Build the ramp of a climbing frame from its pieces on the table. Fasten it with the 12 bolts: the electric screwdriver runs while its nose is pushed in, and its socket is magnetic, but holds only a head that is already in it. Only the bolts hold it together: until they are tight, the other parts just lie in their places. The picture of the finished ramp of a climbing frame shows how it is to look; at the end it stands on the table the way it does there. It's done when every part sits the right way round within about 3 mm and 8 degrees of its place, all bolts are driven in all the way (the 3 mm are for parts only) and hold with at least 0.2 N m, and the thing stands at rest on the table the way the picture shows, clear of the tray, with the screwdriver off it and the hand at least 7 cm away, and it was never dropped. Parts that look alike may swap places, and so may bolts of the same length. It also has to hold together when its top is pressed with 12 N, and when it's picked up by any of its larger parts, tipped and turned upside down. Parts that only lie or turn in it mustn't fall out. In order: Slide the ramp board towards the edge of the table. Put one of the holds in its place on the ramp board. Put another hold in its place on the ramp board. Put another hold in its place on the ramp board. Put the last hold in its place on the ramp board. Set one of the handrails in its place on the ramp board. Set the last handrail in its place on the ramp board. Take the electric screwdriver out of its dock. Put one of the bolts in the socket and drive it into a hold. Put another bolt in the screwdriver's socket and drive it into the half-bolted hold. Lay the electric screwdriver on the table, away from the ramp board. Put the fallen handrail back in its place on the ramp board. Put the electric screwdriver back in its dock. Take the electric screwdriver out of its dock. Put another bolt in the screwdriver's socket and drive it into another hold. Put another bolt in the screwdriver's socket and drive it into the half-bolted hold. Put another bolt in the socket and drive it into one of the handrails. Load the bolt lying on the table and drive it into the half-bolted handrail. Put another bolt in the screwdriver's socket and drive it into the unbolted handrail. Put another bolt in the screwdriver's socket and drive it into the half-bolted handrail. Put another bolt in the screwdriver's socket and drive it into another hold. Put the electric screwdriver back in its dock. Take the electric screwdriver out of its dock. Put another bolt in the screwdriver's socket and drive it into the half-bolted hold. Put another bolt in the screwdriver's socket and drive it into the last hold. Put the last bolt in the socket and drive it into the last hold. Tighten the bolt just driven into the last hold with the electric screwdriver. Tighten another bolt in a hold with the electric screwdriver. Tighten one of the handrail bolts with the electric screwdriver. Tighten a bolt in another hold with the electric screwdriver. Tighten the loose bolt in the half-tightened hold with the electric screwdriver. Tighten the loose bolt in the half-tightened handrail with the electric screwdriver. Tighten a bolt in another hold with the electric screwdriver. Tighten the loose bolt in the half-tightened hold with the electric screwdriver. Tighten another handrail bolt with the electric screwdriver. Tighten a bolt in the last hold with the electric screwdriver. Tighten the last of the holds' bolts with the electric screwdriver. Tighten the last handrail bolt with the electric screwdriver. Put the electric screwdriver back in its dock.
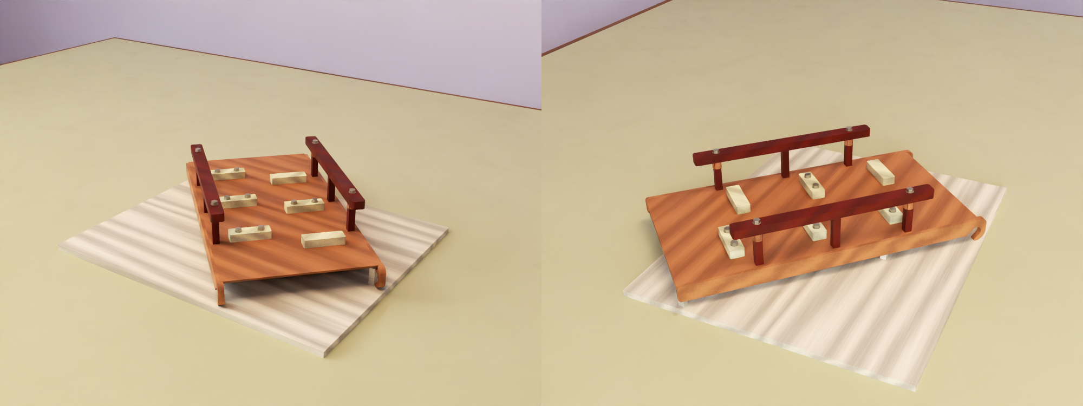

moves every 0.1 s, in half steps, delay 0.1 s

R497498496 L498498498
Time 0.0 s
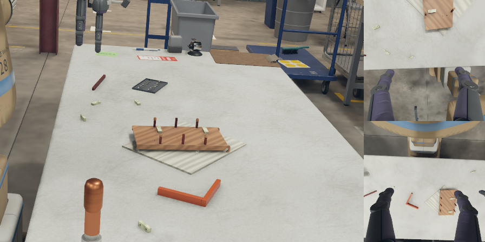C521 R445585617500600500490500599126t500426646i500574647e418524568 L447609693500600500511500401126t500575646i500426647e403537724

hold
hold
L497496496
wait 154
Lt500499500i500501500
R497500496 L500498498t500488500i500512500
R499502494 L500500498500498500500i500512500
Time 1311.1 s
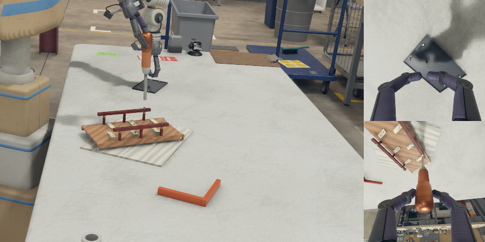C521 R482610708546589498513496599029t500476645i500522646e422534666 L486670813505600491456510589008t500513629i500488630e453576856

hold
L498496498
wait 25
L498498498502500500500
L498504500504500501500
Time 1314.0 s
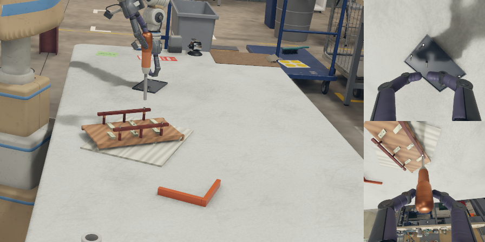C521 R482610708546589498513496599029t500476645i500522646e422534666 L486670813504600491456510589008t500513629i500488630e453576856

L498514502509498504500
L499522504513498506500
L498518502511498504500
L498508502507500503500
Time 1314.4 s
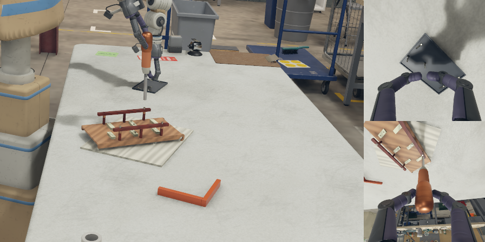C521 R482610708546589498513496599029t500476645i500522646e422534666 L486673814502600497455504589008t500513629i500488630e455577852

R496494499 L498500500
L498498498502500500500
hold
hold
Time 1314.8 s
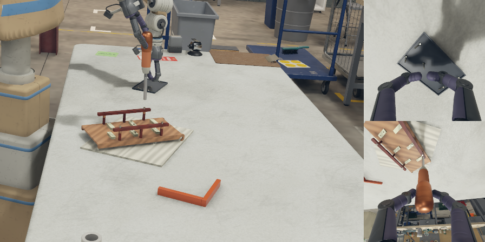C521 R482610708546589498513496599029t500476645i500522646e422534666 L486674814501600500455500589008t500513629i500488630e456578850

hold
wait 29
L498500498
L498508498500498500500
L498518498500496500500
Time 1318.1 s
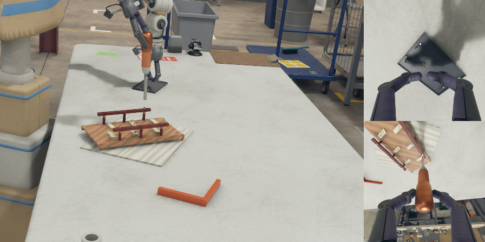C521 R482610708546589498513496599029t500476645i500522646e422534666 L486675814501600500455500589008t500513629i500488630e456578850

L498524498500496500500
L498526498500496498500
L496522499500496498500
L496514499
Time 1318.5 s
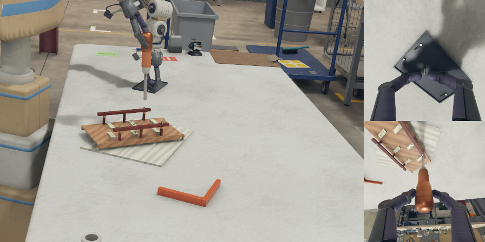C521 R482610708546589498513496599029t500476645i500522646e422534666 L487680814501600500452500588008t500513629i500488630e456581848

L496506499
L498502498t500499500i500502500
Lt500497499i500504498
Lt500495498i500507497
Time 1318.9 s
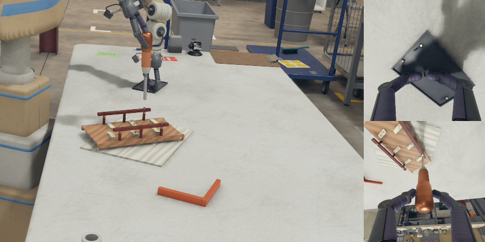C521 R482610708546589498513496599029t500476645i500522646e422534666 L486682814501600500451501587006t500512629i500489629e456583848

hold
Lt500495498i500508496
L496498499t500497500i500505499
L496500499t500496499i500507497
